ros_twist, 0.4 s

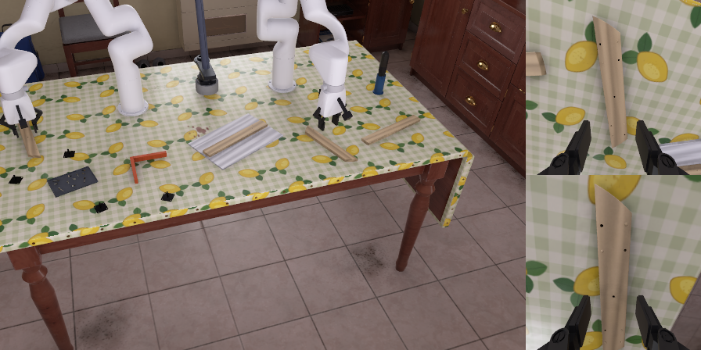R 169 -738 809, 0 1 -100, 18 -98 -1, 58. L 510 347 860, -1 0 -100, 26 -97 0, 58. Camera 1942 -414 1961, -72 25 -65, 31 95 3

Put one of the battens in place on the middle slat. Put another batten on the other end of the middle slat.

right_twist: {linear: {x: 0.000, y: 0.000, z: -0.002}, angular: {x: -0.01, y: 0.00, z: 0.00}}
right_gripper: {position: 0.058}
left_twist: {linear: {x: 0.025, y: 0.006, z: -0.101}, angular: {x: 0.00, y: -0.01, z: 0.19}}
left_gripper: {position: 0.058}
